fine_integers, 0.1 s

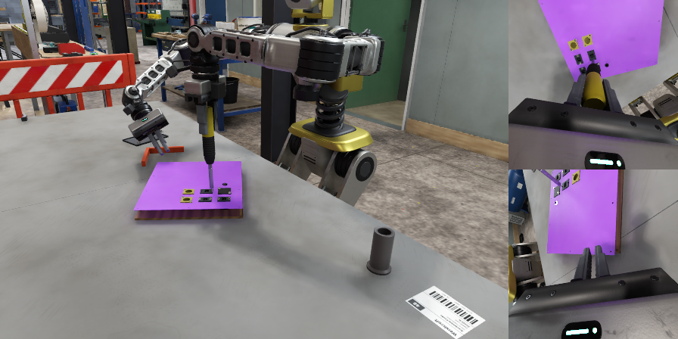R 456 -180 73, -16 72 -67, 86 -23 -46, 9. L 429 86 208, 0 0 -100, -87 -50 0, 30. Base. Camera 836 921 485, -50 -77 -39, -84 55 0
45598,-17978,7260,-19744,-12445,-3461,871,42915,8625,20768,-27197,15671,26,3020,0,0,0

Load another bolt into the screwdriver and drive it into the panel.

45111,-23661,7170,-21778,-11152,-889,935,43028,8432,20768,-27200,15676,27,2047,-18,0,1
